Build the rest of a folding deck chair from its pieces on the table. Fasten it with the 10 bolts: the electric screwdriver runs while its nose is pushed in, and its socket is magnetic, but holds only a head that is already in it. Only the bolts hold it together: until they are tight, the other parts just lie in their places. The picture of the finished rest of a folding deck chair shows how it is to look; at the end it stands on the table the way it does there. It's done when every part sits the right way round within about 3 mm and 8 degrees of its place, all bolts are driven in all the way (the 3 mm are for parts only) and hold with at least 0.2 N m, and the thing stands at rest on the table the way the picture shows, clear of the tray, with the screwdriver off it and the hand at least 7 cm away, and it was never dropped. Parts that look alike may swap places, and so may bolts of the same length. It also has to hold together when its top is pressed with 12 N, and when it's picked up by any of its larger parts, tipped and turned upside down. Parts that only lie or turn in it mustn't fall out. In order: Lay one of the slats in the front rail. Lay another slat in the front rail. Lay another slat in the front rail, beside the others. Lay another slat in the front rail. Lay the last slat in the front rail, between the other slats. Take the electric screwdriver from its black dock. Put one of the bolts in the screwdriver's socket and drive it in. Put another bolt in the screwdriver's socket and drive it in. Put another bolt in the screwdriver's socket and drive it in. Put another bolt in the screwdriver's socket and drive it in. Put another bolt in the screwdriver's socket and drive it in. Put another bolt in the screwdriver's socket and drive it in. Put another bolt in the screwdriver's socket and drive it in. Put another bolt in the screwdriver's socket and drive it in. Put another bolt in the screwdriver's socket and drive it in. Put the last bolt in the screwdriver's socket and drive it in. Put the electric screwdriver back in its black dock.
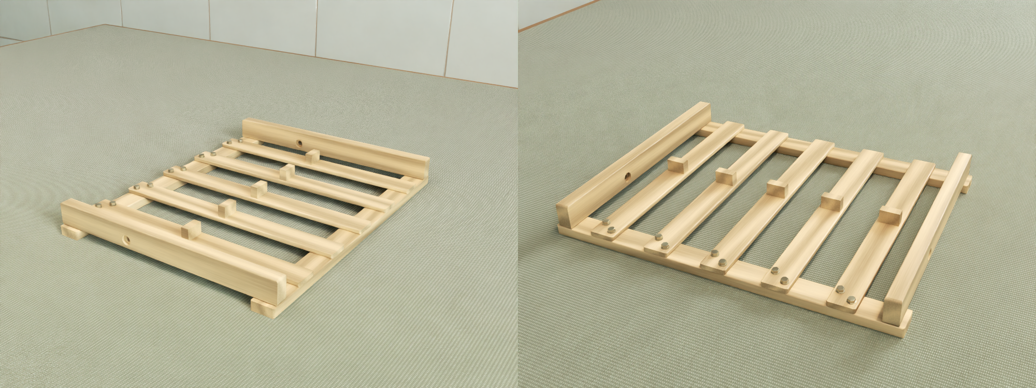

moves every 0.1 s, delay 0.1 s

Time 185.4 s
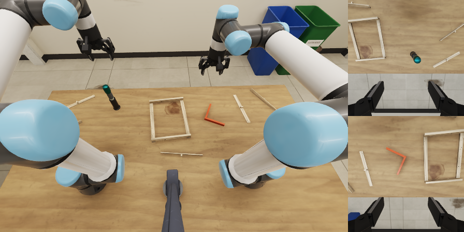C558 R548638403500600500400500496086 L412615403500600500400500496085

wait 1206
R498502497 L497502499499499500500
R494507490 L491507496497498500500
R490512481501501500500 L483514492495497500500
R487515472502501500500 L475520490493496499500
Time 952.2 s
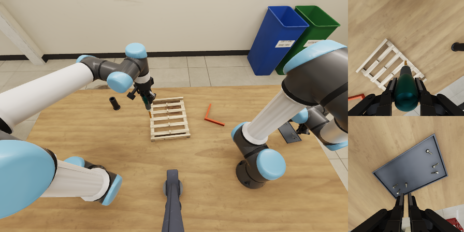C558 R687701350519598493533501594008 L462658374499600499421500561037

hold
hold
hold
hold
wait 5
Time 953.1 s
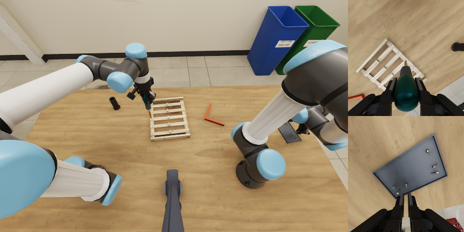C558 R687701350519598493533501594008 L462658374499600499421500561037

hold
hold
hold
hold
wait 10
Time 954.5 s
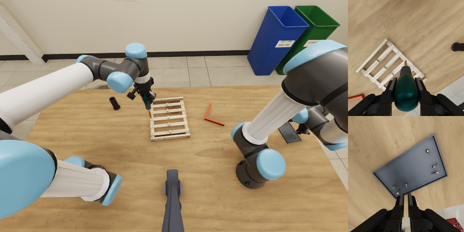C558 R687701350519598493533501594008 L462658374499600499421500561037

hold
hold
hold
hold
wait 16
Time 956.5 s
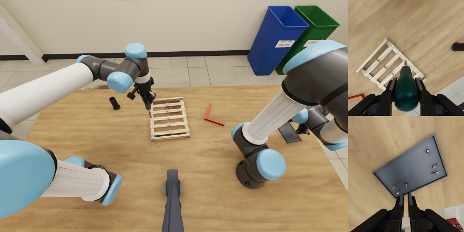C558 R687701350519598493533501594008 L462658374499600499421500561037

hold
hold
hold
hold
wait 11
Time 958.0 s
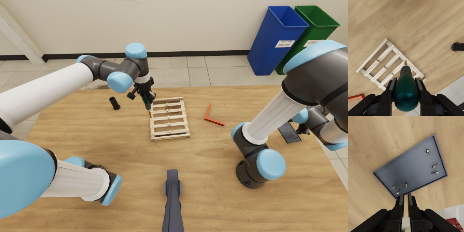C558 R687701350519598493533501594008 L462658374499600499421500561037

hold
hold
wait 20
R500501500
R500503500 L500501500
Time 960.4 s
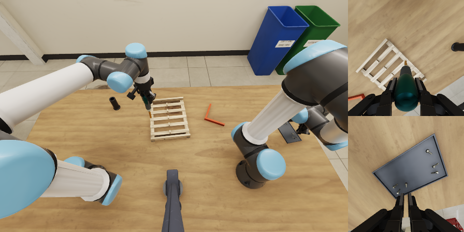C558 R687701350519598493533501594008 L462658374499600499421500561037

R500505500500499500500 L499503500
R500505500 L499504501
R500505501 L499503501
R500506501500499500500 L499503500
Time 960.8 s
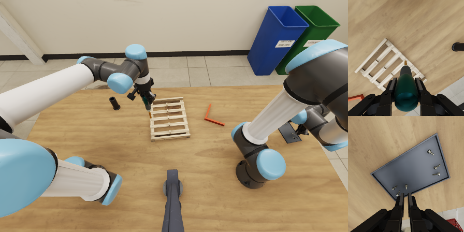C558 R687703350519598493532501595008 L462659375499600499421500561037

R500507500 L499504501
R500506500 L499504501
R500504500 L499503501
R500504500 L499502500
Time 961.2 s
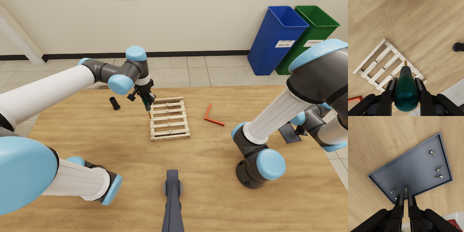C558 R687705350519598493532501595008 L461661375499600499421500561037

R500504500 L500502500
R500504500
L500500499
R500502500
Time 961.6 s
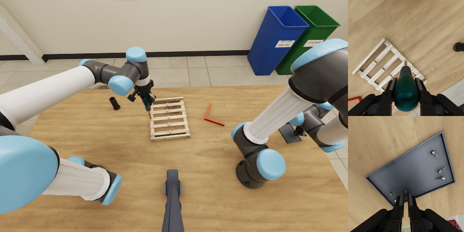C558 R687707350519598493532501595008 L461662375499600499421500561037

hold
R500502500
R500502500
R499502500
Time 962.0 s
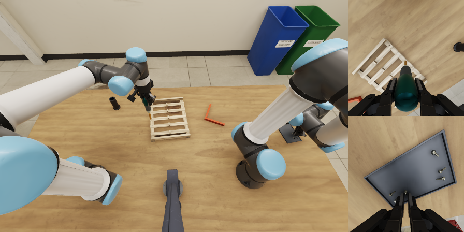C558 R687708350519598493532501595008 L461662375499600499421500561037

R499501500
R499502499
R499503499
R500500500
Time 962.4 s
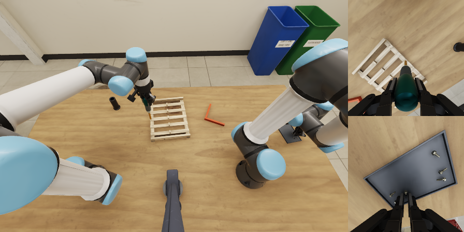C558 R686708350520598493532500595009 L461662375499600499421500561037

hold
hold
hold
hold
hold
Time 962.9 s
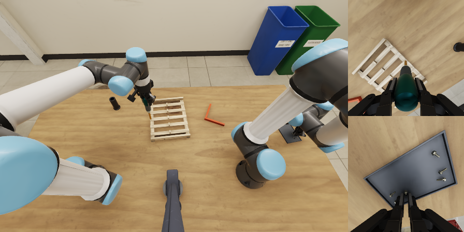C558 R686708350519598493532501595008 L461662375499600499421500561037

hold
hold
hold
hold
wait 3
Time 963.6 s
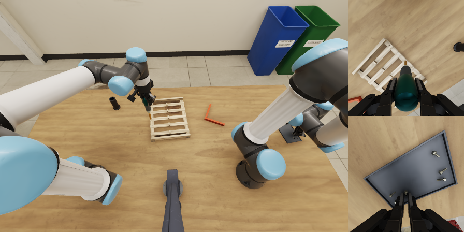C558 R686708350519598493532501595008 L461662375499600499421500561037

hold
hold
hold
hold
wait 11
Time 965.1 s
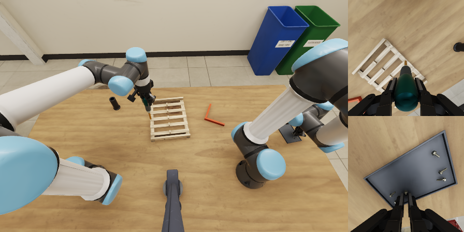C558 R686708350519598493532501595008 L461662375499600499421500561037

hold
hold
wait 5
L500500500
L501501500
